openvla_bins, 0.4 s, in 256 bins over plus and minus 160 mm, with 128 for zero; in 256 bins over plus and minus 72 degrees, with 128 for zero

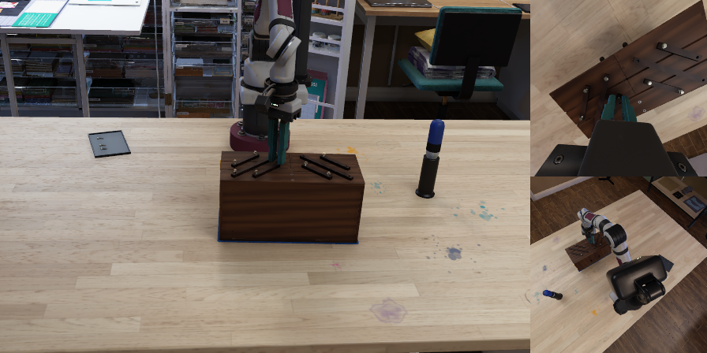R 25 -42 1400, -5 88 48, 84 30 -46, 12. Camera 808, 4 -88 -48

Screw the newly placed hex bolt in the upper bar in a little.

128 128 128 128 125 127 0
